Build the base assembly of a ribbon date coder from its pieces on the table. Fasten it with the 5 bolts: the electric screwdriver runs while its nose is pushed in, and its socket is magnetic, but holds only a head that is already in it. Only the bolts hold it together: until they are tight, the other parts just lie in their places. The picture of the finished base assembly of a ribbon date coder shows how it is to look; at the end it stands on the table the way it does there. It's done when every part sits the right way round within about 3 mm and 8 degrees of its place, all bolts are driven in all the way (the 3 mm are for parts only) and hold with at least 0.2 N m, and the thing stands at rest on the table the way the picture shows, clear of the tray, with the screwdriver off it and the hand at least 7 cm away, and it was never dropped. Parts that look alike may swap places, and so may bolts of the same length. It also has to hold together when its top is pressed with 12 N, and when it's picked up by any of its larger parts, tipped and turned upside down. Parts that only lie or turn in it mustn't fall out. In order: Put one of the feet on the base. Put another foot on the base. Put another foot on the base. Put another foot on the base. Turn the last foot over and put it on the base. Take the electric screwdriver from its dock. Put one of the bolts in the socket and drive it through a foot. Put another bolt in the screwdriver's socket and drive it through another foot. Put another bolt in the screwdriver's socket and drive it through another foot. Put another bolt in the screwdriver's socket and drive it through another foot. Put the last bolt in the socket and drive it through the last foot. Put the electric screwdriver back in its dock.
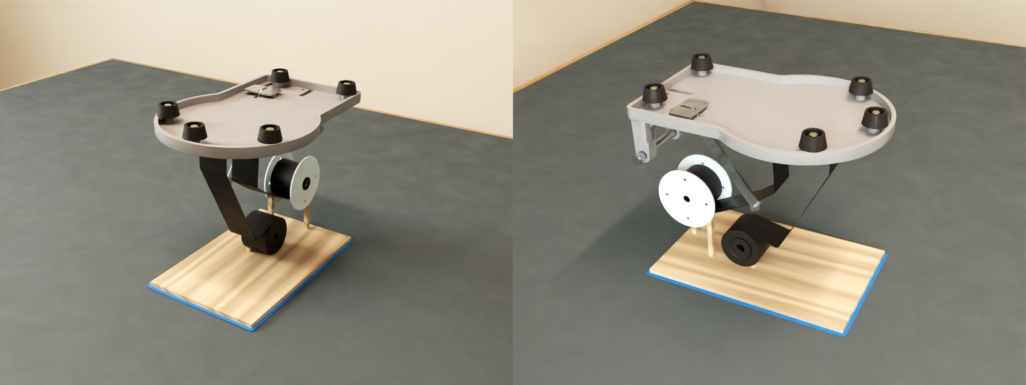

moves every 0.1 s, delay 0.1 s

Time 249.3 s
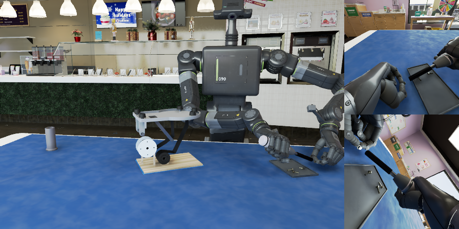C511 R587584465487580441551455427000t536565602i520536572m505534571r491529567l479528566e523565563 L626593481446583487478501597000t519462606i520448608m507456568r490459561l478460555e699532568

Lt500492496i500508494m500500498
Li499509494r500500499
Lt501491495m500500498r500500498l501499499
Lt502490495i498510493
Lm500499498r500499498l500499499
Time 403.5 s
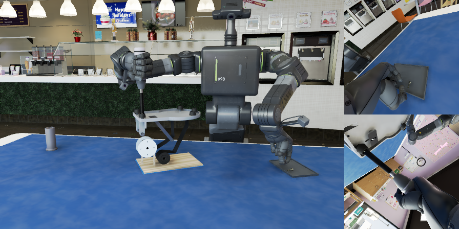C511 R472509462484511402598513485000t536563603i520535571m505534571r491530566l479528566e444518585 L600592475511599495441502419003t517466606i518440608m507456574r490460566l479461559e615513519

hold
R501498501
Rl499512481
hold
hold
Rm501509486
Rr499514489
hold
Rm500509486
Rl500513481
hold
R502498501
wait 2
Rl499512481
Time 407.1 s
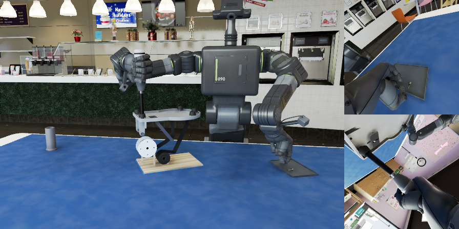C511 R472510461484512402598513485000t536563603i520535571m505534571r491530566l479528566e445519584 L600592475511599495441502419003t517466606i518440608m507456574r490460566l479461559e615514519

hold
R502506500
hold
hold
R502506500m501509486l499512481
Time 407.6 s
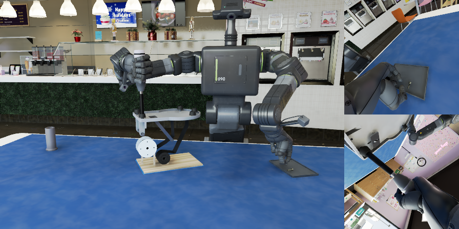C511 R472511461484512402598513485000t536563603i520535571m505534571r491530566l479528566e445519584 L600592475511599495441502419003t517466606i518440608m507456574r490460566l479461559e615514519

hold
hold
R502506500m500509486
hold
R502506500
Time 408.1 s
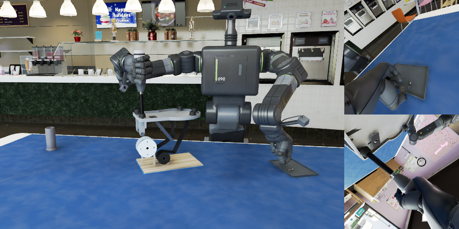C511 R472511461484512402598513485000t536563603i520535571m506534571r491530566l479528566e445519584 L600592475511599495441502419003t517466606i518440608m507456574r490460566l479461559e615514519

hold
R502506501l498512481
Rr499514488
R502506500
R502506500
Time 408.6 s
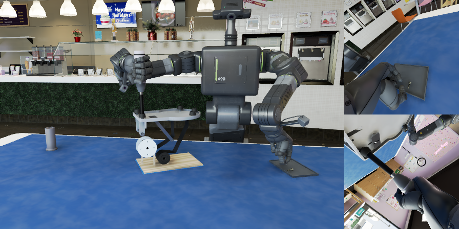C511 R472511461484512402598513485000t536563603i520535571m506534571r491530566l478528566e445519584 L600592475511599495441502419003t517466606i518440608m507456574r490460566l479461559e615514519

Rl499512481
hold
hold
hold
R502506500r498514488
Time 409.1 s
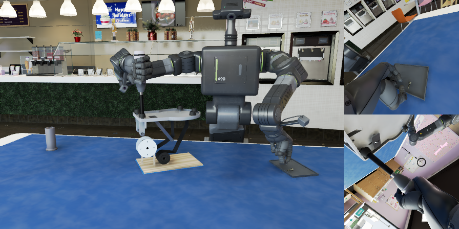C511 R472511461484512402598513486000t536563603i520535571m506534571r491530566l478528566e445519584 L600592475511599495441502419003t517466606i518440608m507456574r490460566l479461559e615514519

Ri501510483
hold
Rm499509486
Rl500513481
hold
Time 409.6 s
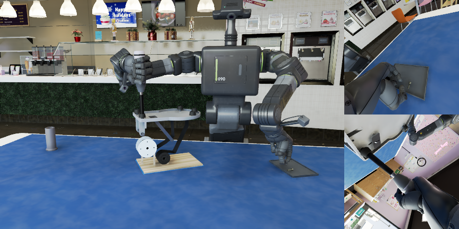C511 R472511461484512402598513485000t536563603i519535571m505534571r491530566l478528566e445519584 L600592475511599495441502419003t517466606i518440608m507456574r490460566l479461559e615514519

hold
Re543581474
Rm500509486
hold
Ri502510484l499512480
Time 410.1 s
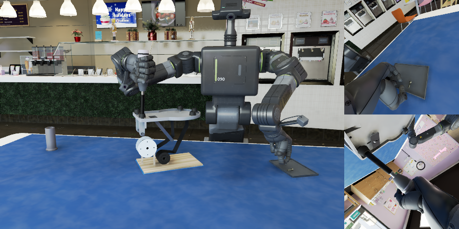C511 R474511461488511401598517490000t536563603i519535571m505534571r491530566l479529566e450529579 L600592475511599495441502419003t517466606i518440608m507456574r490460566l479461559e615514519

hold
hold
hold
hold
hold
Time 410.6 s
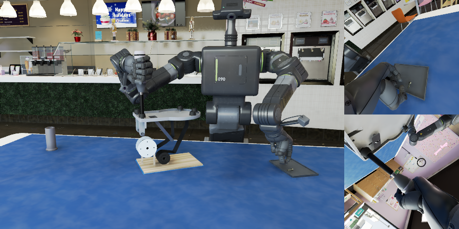C511 R472511461484512402598513486000t536563603i520535571m505534571r491530566l479528566e455538577 L600592475511599495442502419003t517466606i518440608m507456574r490460566l479461559e615513519

Rm501509486
hold
hold
R502505500
R502503501m500509486
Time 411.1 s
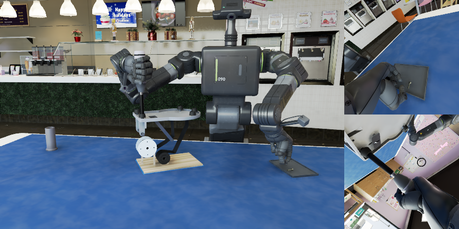C511 R472511461484512402598513486000t536563603i520535571m506534571r491530566l479528566e455538577 L600592475511599495441502419003t517466606i518440608m507456574r490460566l479461559e615514519

R502501501
R502499502r498514489
R502499502
Ri502510484
hold
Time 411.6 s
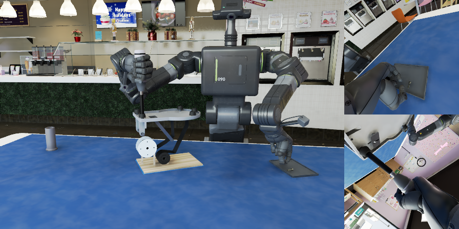C511 R472511461484511402598513486000t536563603i520535571m506534571r491530566l479528566e455538577 L600592475511599495441502419003t517466606i518440608m507456574r490460566l479461559e615513519

hold
hold
hold
Rr499514489
hold
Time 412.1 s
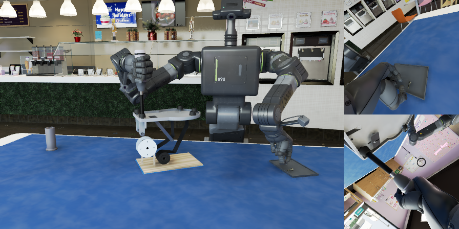C511 R472510462484511402598513485000t536563603i520535571m506534571r491530566l479528566e455538577 L600592475511599495441502419003t517466606i518440608m507456574r490460566l479461559e615513518

hold
R501502501m499509486l498512481
R501504500
R501506500
R501506500l499512481
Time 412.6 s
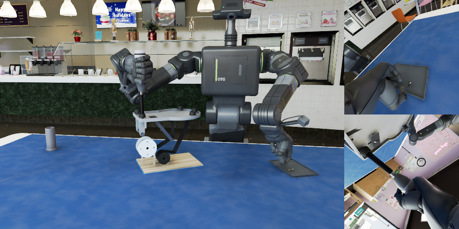C511 R472511462484511402598513485000t536563603i520535571m505534571r491530566l478528566e455538577 L600592475511599495441502419003t517466606i518440608m507456574r490460566l479461559e615513518

R501506499
R501506499
R501506499m500509486
hold
Rr498514488
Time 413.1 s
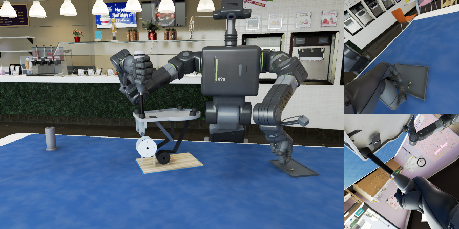C511 R472511461484512402598513486000t536563603i520535571m505534571r491530566l478528566e455539577 L600592475511599495441502419003t517466606i518440608m507456574r490460566l479461559e615514519

R502506500
hold
hold
Rl500512481
Rm501509486
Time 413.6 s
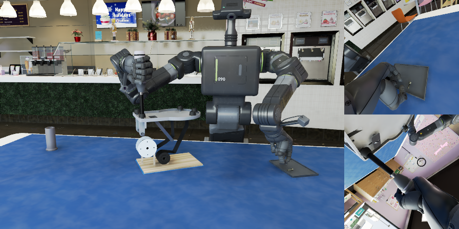C511 R472511461484512402598513486000t536563603i520535571m505534571r491530566l478528566e455538577 L600592475511599495441502419003t517466606i518440608m507456574r490460566l479461559e615514519

hold
hold
hold
R502505500
Rm500509486
hold
hold
R501506500
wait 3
R502506500
hold
Rl499512481e515517494
hold
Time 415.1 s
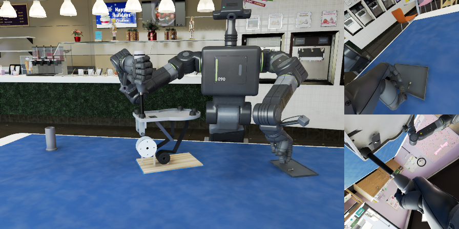C511 R472511461484512402598513485000t536563603i520535571m506534571r491530566l479528566e455538577 L600592475511599495442502419003t517466606i518440608m507456574r490460566l479461559e615514519

Rm499509486
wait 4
Rm500509486
hold
hold
Rr498514489
hold
R502504500
R502502501
R502500501i501510484
R502498502
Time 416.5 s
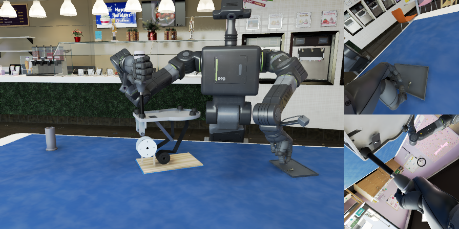C511 R472511461484512402598513485000t536563603i520535571m505534571r491530566l479528566e459541575 L600592475511599495441502419003t517466606i518440608m507456574r490460566l479461559e614514519

R502498502m501509486
R502498502
R502497502
R502496502i502510484
R501494501
R501492501
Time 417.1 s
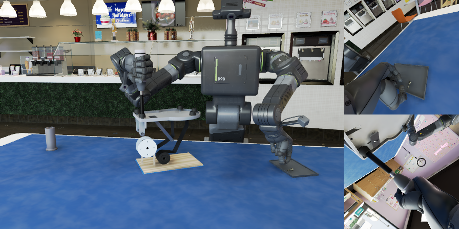C511 R472510462484511402598514486000t536563603i519535571m506534571r491530566l479528566e458541575 L600592475511599495441502419003t517466606i518440608m507456574r490460566l479461559e615513519

R501487501m500509486
R501484501
R502484501
R502483501
R501488502
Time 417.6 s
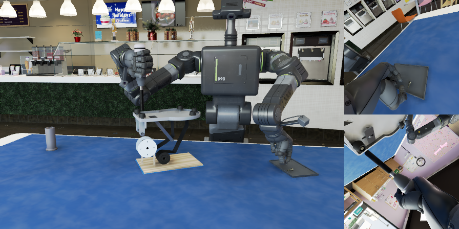C511 R472505462484510402598513485000t536563603i520535571m506534571r491530566l479528566e458539574 L600592475511599495442502419003t517466606i518440608m507456574r490460566l479461559e615513519

Rm499509486
R501497501
Rr499514488
R502498501
hold
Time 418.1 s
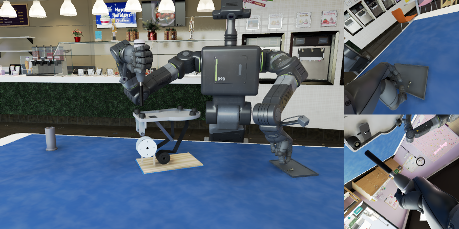C511 R472503462484510402598513485000t536563603i520535571m505534571r491530566l479528566e458537573 L600592475511599495441502419003t517466606i518440608m507456574r490460566l479461559e615513519

hold
hold
hold
Rr498514488
Rm500509486
hold
hold
hold
hold
hold
hold
hold
hold
hold
hold
hold
Rr498514489
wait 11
Rr498514488
hold
hold
hold
hold
hold
hold
Rm501509486
hold
hold
hold
Rm500509486
hold
hold
hold
hold
Rm499509486
hold
Ri501510483
hold
hold
hold
hold
hold
hold
hold
Rm500509486
hold
Ri502510483
hold
hold
hold
hold
hold
hold
hold
Rr499514489
hold
hold
hold
hold
hold
hold
hold
Rr498514489
hold
Rm501509486
hold
Ri502510484
Rr498514488
hold
Rm500509486
hold
L504500499
Rm499509486 L507502496
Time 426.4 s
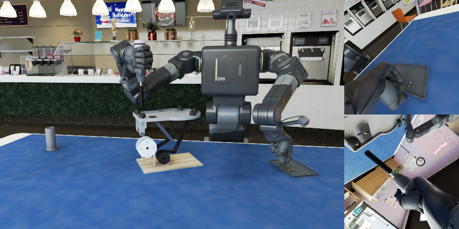C511 R472503462484510402598513485000t536563603i520535571m506534571r491530566l479528566e458538573 L600592475511599495441502419003t517466606i518440608m507456574r490460566l479461559e615513519

L508505495
L506508497
L503509500
L502508501
L501505501
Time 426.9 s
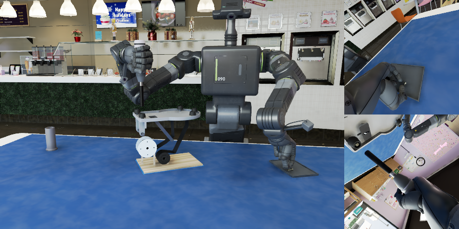C511 R472503462484510402598513485000t536563603i520535571m505534571r491530566l479528566e458538573 L602595473511599495442503419003t517466606i518440608m507456574r490460566l479461559e613517519

L501504501
L501501501
hold
hold
hold
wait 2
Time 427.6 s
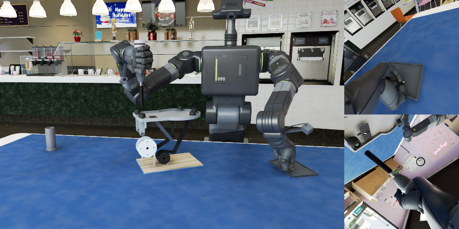C511 R472503462484510402598513485000t536563603i519535571m505534571r491530566l479528566e458538573 L602597472511599495441502419003t517466606i518440608m507456574r490460566l479461559e612519520

hold
Ri501510483m500509486
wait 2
L501500502
L501501502
Lt500498500i500503500
Lt501496500i501505500
Li501505500
Lt500497500i501505499
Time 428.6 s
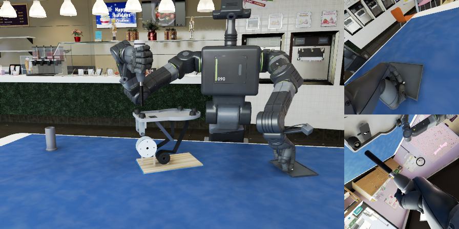C511 R472503462484510402598513485000t536563603i519535571m505534571r491530566l479528566e458538573 L602597473511599495442502419000t518463606i519443608m507456574r490460566l479461559e612520520

L501500501i501505499
Li500504500
Lt500501499i500501499
Lt500499498i500502498m500500498r500500498l500500499
Lt501496498i501504498m500500497r500500497l500500498
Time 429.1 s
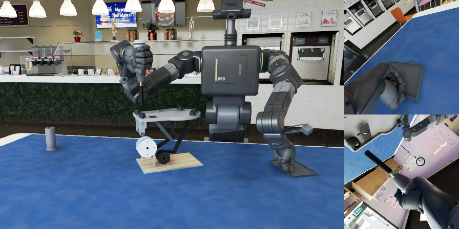C511 R472503462484510402598513485000t536563603i519535571m505534571r491530566l479528566e458538573 L602598472511599495441502419000t518462606i519447608m507456574r490460566l479461559e611520520

Lm500500497
L502499502m500500497r500499498l500500498
Ri502510484 L502500502t500497499r500499498
hold
hold
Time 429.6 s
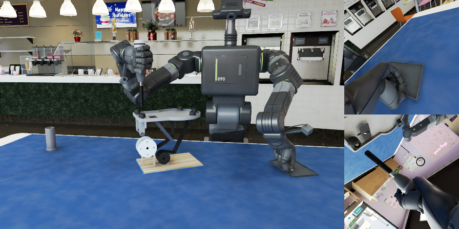C511 R472503462484510402598513485000t536563603i520535571m505534571r491530566l479528566e458538573 L602598472511599495442502419000t518461605i520448608m507456570r490459562l479461556e611520520

hold
hold
Rr498514489 Le502507501
hold
hold
hold
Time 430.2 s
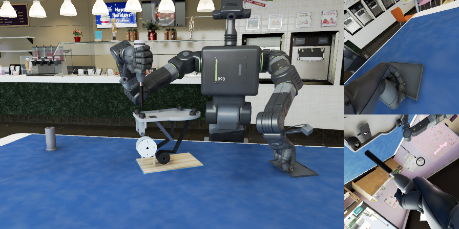C511 R472503462484510402598513485000t536563603i520535571m505534571r491530566l479528566e458538573 L602598472511599495442502419000t518461605i520448608m507456570r490459562l479461556e612521520

L502497502
L502495501
L502492501t501497499
L501490501t501496499i500505497m500500499r500500499l500499499
L501490502t501495498m500500498
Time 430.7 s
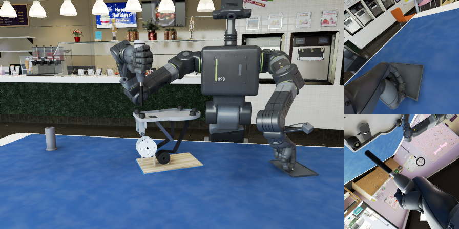C511 R472503462484510402598513485000t536563603i520535571m505534571r491530566l479528566e458538573 L602596472511599495441502419000t518462606i520448608m507456570r490459562l479461556e613520520

L501492502i501506497r500499498l500499499
Lt501494497i502506496l500500499
Li502507495m500500499l500500499
Rr498514488 Lt501493497i501508495m500500498r500500499l500500499
Lt501492496l500500499
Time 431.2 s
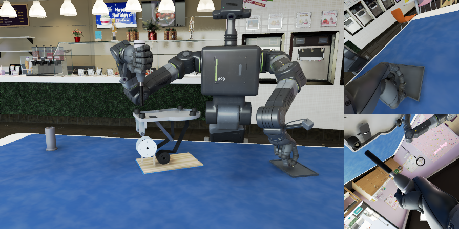C511 R472503462484510402598513485000t536563603i520535571m505534571r491530566l479528566e458538573 L602594473511599495442502419000t518462606i523449608m507456568r490458560l478460555e615518519

Lt501491496i497508495r500500498l500500499
Lt502491495i499509493m500499499l500500499
Lt502490495m500499499r499499498l500499499
Lt503490494i500510492m500499498l500499499
Lt503489494i501511492l500499499
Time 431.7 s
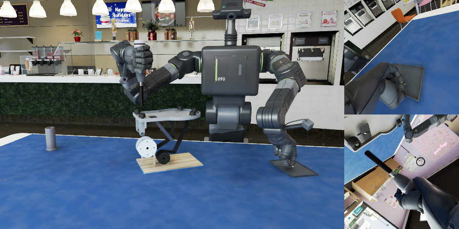C511 R472503462484510402598513485000t536563603i520535571m505534571r491530566l479528566e458538573 L602594473511599495442502419000t517461606i520448608m507455565r490458558l478459553e615518519

Rm501509486 Li502512492m500500498r500499499l500500499
hold
Ri502510483 Lr500499499l501500499
Rl499512482
Lr500500499
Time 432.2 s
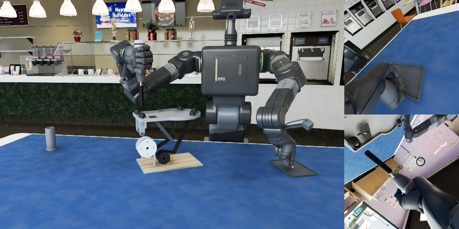C511 R472503462484510402598513485000t536563603i520535571m506534571r491530566l479528566e458538573 L602594473511599495441502419000t518461606i519448609m507455563r490457556l478458551e615518519

Rm500509486
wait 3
Rm499509486
hold
hold
Li503512491
Ri501510483
hold
hold
Rr499514489
Le494495500
Le491492500
hold
Rl499512481 Le491494501
